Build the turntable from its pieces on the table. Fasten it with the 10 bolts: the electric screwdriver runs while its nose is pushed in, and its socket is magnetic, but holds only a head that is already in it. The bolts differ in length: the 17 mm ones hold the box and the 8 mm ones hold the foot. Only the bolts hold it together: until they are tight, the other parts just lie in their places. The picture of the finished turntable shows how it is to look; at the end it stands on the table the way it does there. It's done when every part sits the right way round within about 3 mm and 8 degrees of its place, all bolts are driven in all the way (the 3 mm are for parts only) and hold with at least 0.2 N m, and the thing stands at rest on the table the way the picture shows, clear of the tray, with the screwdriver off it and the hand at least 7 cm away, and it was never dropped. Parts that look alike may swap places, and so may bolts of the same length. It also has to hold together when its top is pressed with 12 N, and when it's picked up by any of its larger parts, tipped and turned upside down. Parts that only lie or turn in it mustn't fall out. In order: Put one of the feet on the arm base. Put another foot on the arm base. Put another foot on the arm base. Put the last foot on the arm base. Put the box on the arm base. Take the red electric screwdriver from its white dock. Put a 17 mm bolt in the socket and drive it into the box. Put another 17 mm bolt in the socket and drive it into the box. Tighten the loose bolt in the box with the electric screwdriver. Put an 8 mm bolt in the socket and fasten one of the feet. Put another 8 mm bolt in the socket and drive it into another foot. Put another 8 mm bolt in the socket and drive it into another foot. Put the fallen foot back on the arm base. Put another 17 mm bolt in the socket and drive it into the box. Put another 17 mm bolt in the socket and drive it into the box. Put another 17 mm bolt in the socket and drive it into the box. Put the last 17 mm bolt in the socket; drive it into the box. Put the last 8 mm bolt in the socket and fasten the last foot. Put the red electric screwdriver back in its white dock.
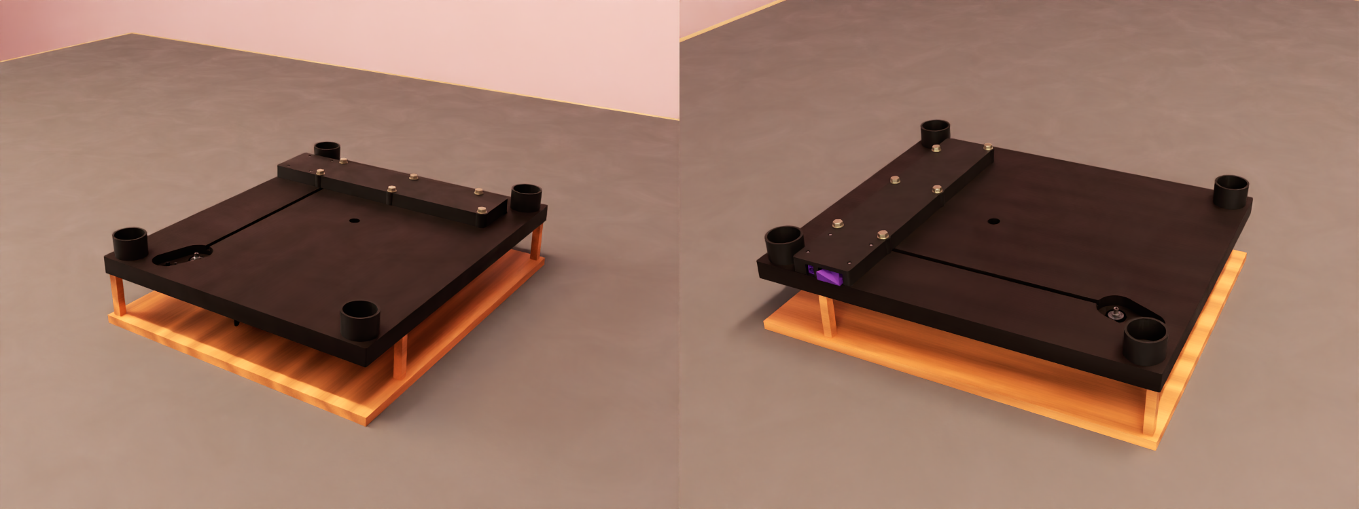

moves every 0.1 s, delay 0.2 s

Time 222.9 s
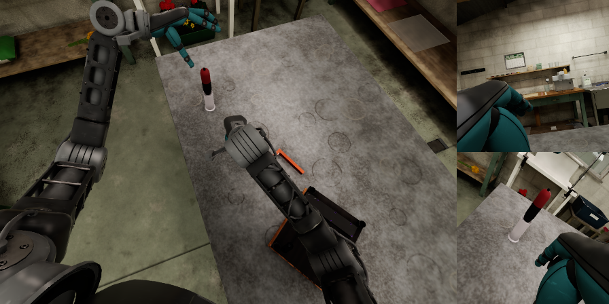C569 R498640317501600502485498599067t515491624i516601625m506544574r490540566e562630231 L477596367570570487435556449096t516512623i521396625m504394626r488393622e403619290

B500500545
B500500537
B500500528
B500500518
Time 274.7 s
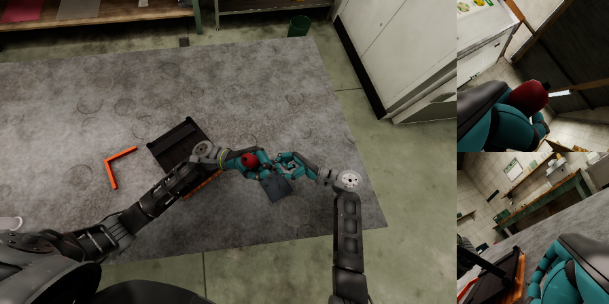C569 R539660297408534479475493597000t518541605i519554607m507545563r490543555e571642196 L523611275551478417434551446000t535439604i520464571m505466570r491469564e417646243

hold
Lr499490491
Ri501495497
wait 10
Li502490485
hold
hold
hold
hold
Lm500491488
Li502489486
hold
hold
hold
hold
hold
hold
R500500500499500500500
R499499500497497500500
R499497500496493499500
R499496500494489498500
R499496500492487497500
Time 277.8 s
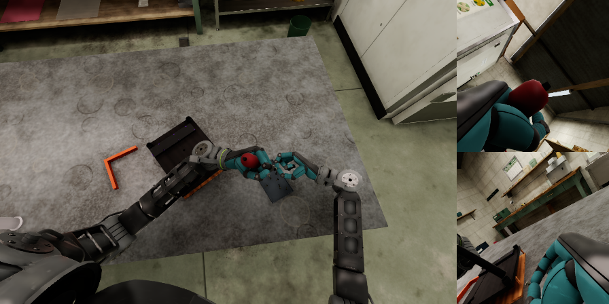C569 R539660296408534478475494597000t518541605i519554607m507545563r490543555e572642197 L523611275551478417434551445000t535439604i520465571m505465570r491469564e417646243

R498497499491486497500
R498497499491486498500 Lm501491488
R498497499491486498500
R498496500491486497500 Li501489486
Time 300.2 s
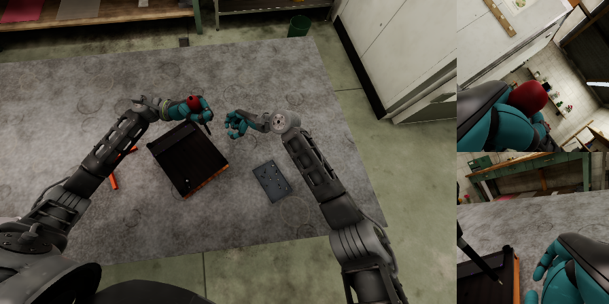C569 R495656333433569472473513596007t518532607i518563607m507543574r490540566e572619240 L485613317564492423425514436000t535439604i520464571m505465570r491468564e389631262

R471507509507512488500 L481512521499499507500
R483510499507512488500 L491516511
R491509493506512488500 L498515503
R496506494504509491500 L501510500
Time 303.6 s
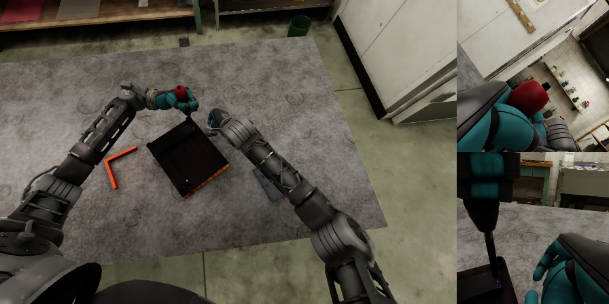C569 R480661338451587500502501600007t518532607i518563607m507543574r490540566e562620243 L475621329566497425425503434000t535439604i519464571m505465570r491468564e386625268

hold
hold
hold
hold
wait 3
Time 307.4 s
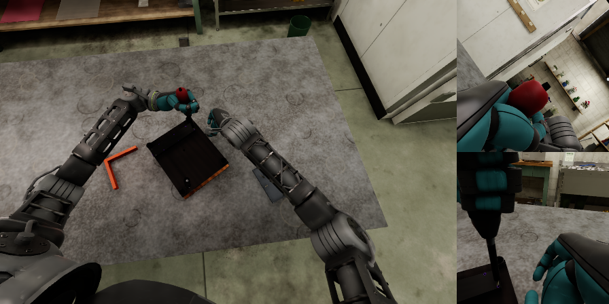C569 R480661338451587500502501600007t518532607i518563607m507543574r490540566e563620243 L475623329566497425425503434000t535439604i520465571m505465570r491468564e386626268

hold
hold
hold
hold
hold
hold
hold
hold
Li502489486
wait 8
Lr499490491
hold
hold
hold
Li501489486
hold
hold
hold
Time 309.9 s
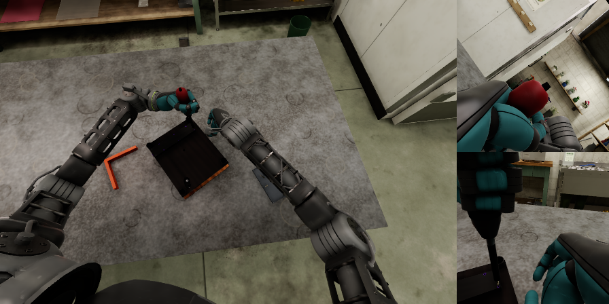C569 R480661338451587500502501600007t518532607i518563607m507543574r490540566e562620243 L475623329566497425425503434000t535439604i520464571m505465570r491468564e387626268

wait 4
Lm500492487
hold
Li502489486
hold
hold
L500499501500499500500
L500499501500498500500
R499500500 L500498501500498499500
hold
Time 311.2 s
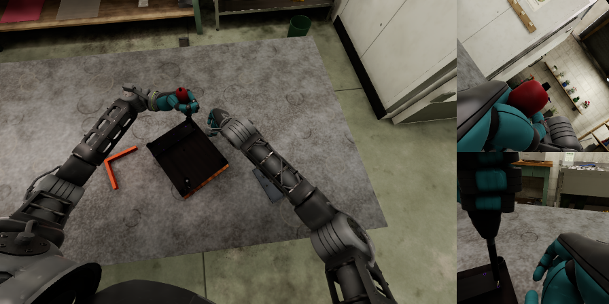C569 R480661338451587500502501600007t518532607i518563607m507543574r490540566e562620243 L475623329566497425425503434000t535439604i520464571m505466570r491468564e386626268

L500499500501499500500
L500501500
Lm501491488
L500501499
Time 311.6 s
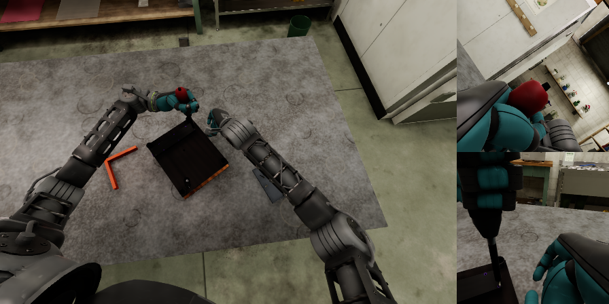C569 R480661338451587500502501600007t518532607i518563607m507543574r490540566e562620243 L475623329568496427427503432000t535439604i520464571m505466570r491468564e386627267

L500499500
hold
hold
hold
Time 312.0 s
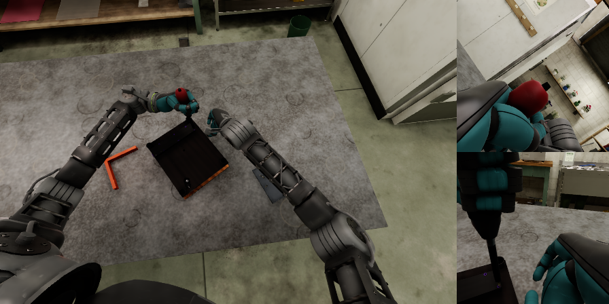C569 R480661338451587500502501600007t518532607i518563607m507543574r490540566e562620243 L475623329568496427427503432000t535439604i520464571m506465570r491468564e386627266

hold
hold
hold
Lm500491488
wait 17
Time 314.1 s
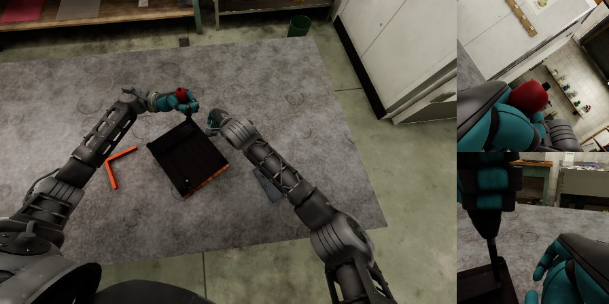C569 R480661338451587500502501600007t518532607i518563607m507543574r490540566e562620243 L475623329568496427427503432000t535439604i520464571m506465570r491468564e386627267

hold
hold
hold
hold
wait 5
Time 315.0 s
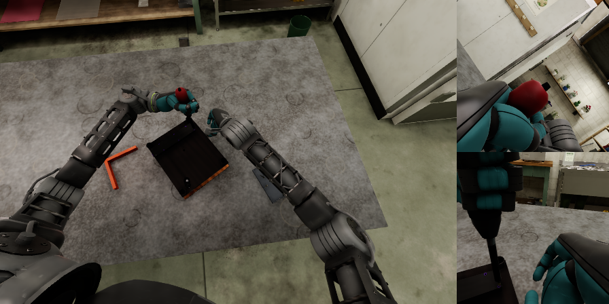C569 R480661338451587500502501600007t518532607i518563607m507543574r490540566e562620243 L475623329568496427427503432000t535439604i520464571m506465570r491468564e386627267

hold
hold
Lm500492487
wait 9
L499499499501502501500
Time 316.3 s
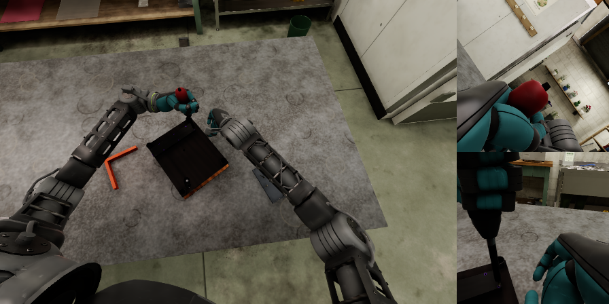C569 R480661338451587500502501600007t518532607i518563607m507543574r490540566e562620243 L475623329568496427427503432000t535439604i520464571m505466570r491468564e386627267

L499499498501503501500m500491488
hold
hold
hold
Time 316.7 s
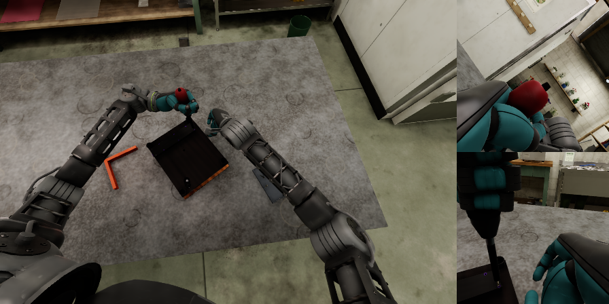C569 R480661338451587501502501600007t518532607i518563607m507543574r490540566e562620243 L475623328566497425425503434000t535439604i520464571m505465570r491468564e386626267

R499500500 L500500501i502490485
L500501501
hold
L500501500
L500502499
L500499500
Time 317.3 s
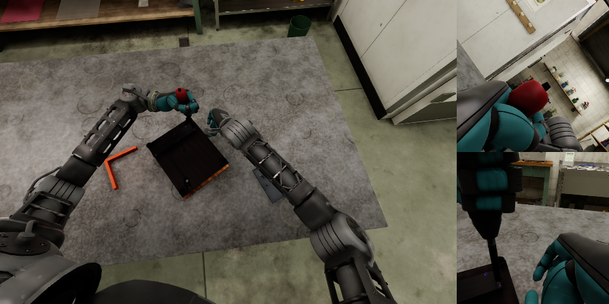C569 R479661338451587500502501600007t518532607i518563607m507543574r490540566e562620243 L475623329566497425425503434000t535439604i520465571m505465570r491468564e387627267

L500499500
hold
hold
hold
hold
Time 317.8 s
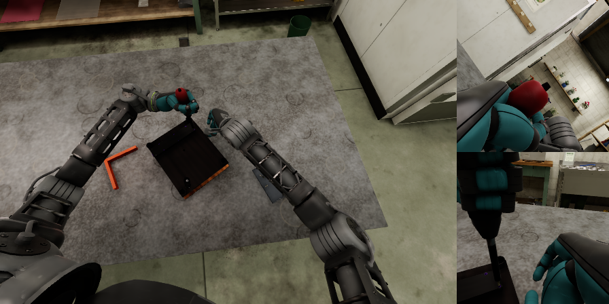C569 R479661338451587500502501600007t518532607i518563607m507543574r490540566e562620243 L475623328566497425425503434000t535439604i520465571m505465570r491468564e386626267

hold
hold
Li502489486
Lm501491488
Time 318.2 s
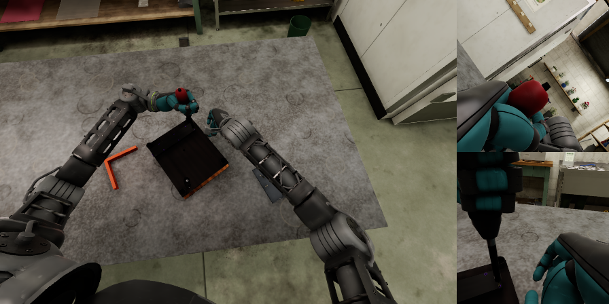C569 R479661338451587500502501600007t518532607i518563607m507543574r490540566e562620243 L475623328566497425425503434000t535439604i520465571m505465570r491468564e386627267

hold
hold
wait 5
Lm500491488
hold
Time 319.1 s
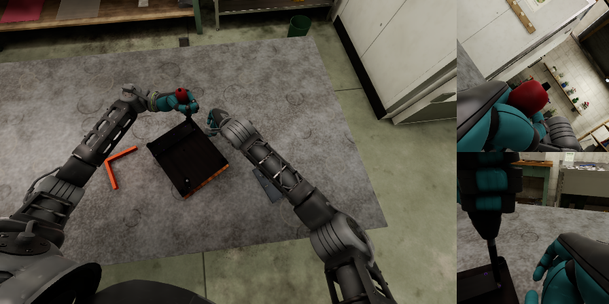C569 R479661338451587500502501600007t518532607i518563607m507543574r490540566e562620243 L475623328566497425425503434000t535439604i520464571m506465570r491468564e387627267

hold
hold
hold
hold
Li501489486
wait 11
Li502489486
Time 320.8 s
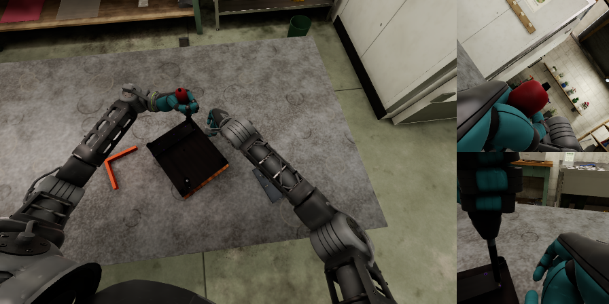C569 R479661338451587500502501600007t518532607i518563607m507543574r490540566e562620243 L475623328566497425425503434000t535439604i519464571m506465570r491468564e387627267

hold
hold
hold
hold
Lm500492487
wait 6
L499499501501499500500
L499498501501498500500
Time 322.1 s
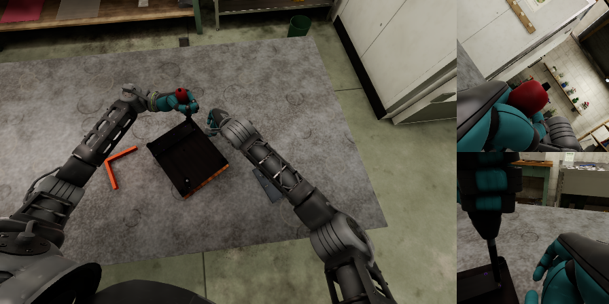C569 R479661338451587500502501600007t518532607i518563607m507543574r490540566e562620243 L475623328566497425425503434000t535439604i520464571m505466570r491468564e387627267

R499500500
hold
L500500501m500491488
hold
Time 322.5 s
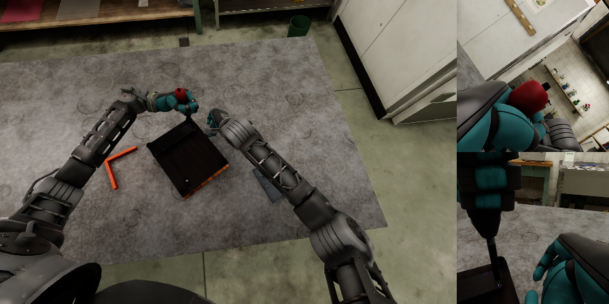C569 R479661338451587500502501600007t518532607i518563607m507543574r490540566e562620243 L474623329567497426426504432000t535439604i520464571m505466570r491468564e386627267

L500501500
L500501500
L501501500
L500499500
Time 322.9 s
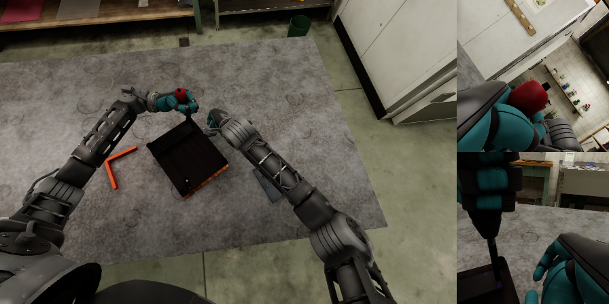C569 R479661338451587500502501600007t518532607i518563607m507543574r490540566e562620243 L474623329567497426426504432000t535439604i520464571m505465570r491468564e386627267

L500499500
hold
hold
hold
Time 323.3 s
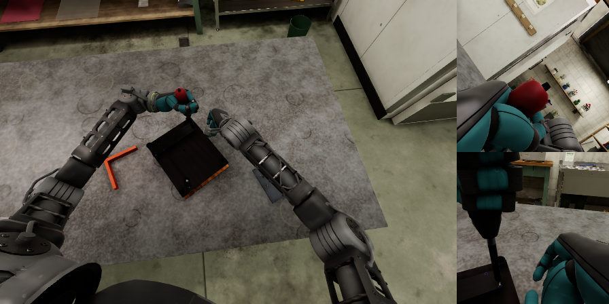C569 R479661338451587500502501600007t518532607i518563607m507543574r490540566e562620243 L474623329568497426426504432000t535439604i520464571m505465570r491468564e386627267

hold
hold
hold
hold
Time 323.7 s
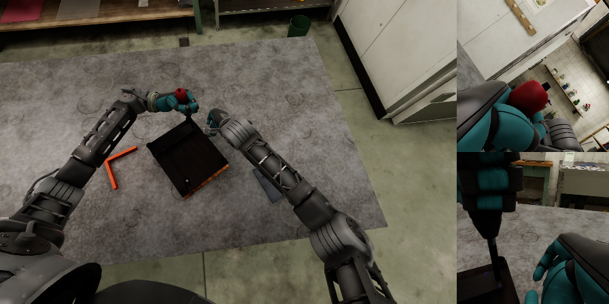C569 R479661338451587500502501600007t518532607i518563607m507543574r490540566e562620243 L475623329568497426426504432000t535439604i520464571m505465570r491468564e386627267

hold
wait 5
Lm501491488r499489492
hold
hold
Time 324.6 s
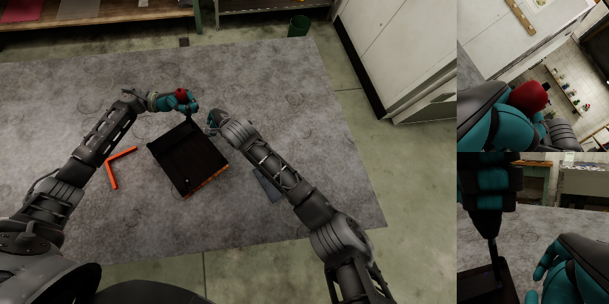C569 R479661338451587500502501600007t518532607i518563607m507543574r490540566e562620243 L475623329567497426426504432000t535439604i520464571m505465570r491468564e386627267

Li502490485
hold
hold
Lr500490491
hold
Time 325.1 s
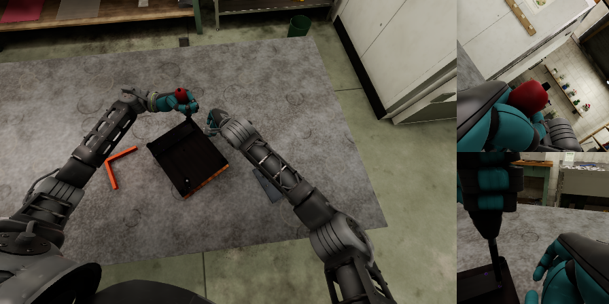C569 R479661338451587500502501600007t518532607i518563607m507543574r490540566e562620243 L475623329567497426426504432000t535439604i520464571m506465570r491468564e386627267

Lm500492487
hold
hold
Lr499490491
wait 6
Lr499490490
hold
hold
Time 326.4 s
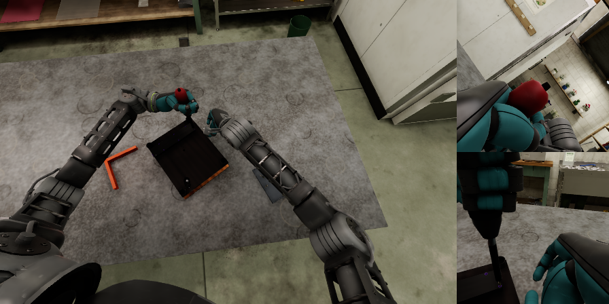C569 R479661338451587500502501600007t518532607i518563607m507543574r490540566e562620243 L475623329567497426426504432000t535439604i520464571m506465570r491468564e386627267

hold
hold
Lr499490491
Lm500491488
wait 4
Li501489486
L500499500500501501500
L499498499500502501500
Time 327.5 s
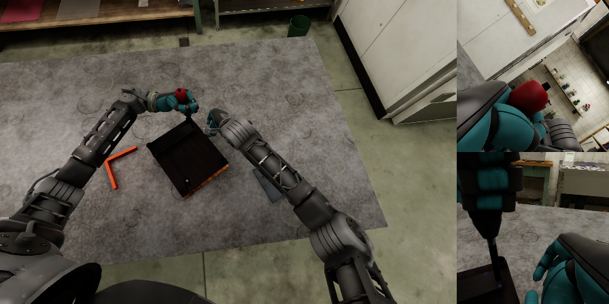C569 R479661338451587500502501600007t518532607i518563607m507543574r490540566e562620243 L475623329567497426426504432000t535439604i520465571m505466570r491469563e386627267

hold
hold
hold
L501501501
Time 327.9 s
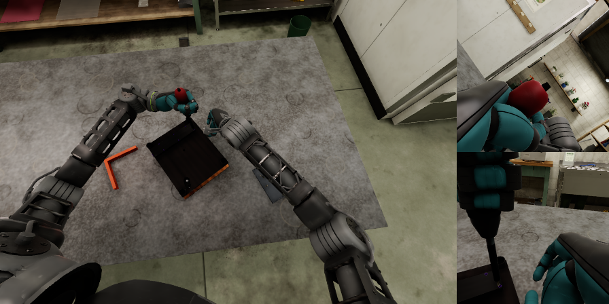C569 R479661338451587500502501600007t518532607i518563607m507543574r490540566e562620243 L474623328566497425425503434000t535439604i519464571m505466570r491468564e386626267

hold
L500501500
L500502500i502489486
L500499500
hold
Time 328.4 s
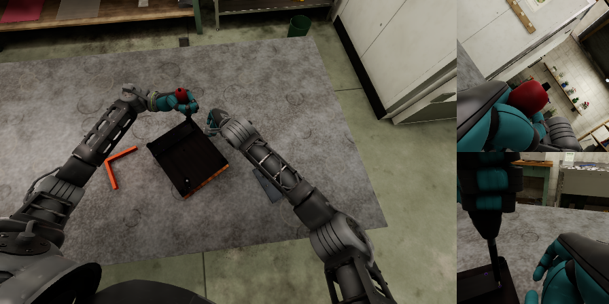C569 R479661338451587501502501600007t518532607i518563607m507543574r490540566e562620243 L474623329566497425425503434000t535439604i519464571m505466570r491468564e387627267

L499499500
hold
hold
hold
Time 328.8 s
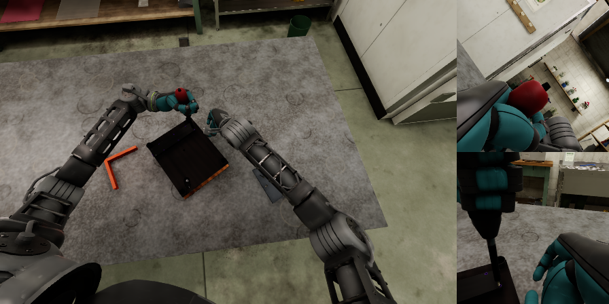C569 R479661338451587500502501600007t518532607i518563607m507543574r490540566e562620243 L474623328566497425425503434000t535439604i520464571m505466570r491468564e386627267

Lr499490492
hold
hold
hold
Lr499490491
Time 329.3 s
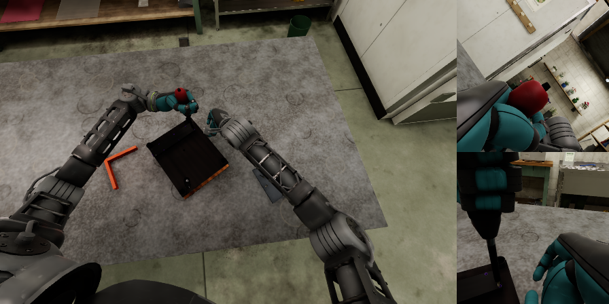C569 R479661338451587500502501600007t518532607i518563607m507543574r490540566e562620243 L474623328566497425425503434000t535439604i520464571m505465570r491468564e386627267

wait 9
Lr500490491
hold
hold
hold
hold
hold
hold
